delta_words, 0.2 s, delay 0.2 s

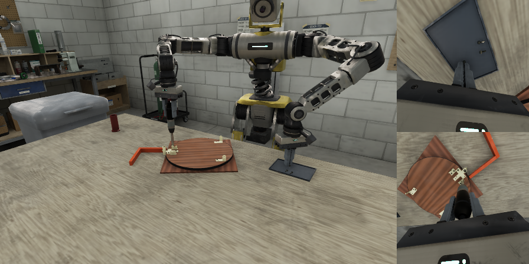R -131 297 960, 0 100 -1, -87 0 49, 31. L 335 466 812, -1 100 1, -98 -1 -19, 2. Base. Camera 481, -1 37 93, 100 4 0

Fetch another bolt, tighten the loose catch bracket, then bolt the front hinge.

R left 1 down 5 near 1 tipaway 0 close 10 L up 22 away 1 cw 2 tipleft 1 close 2 B500500500
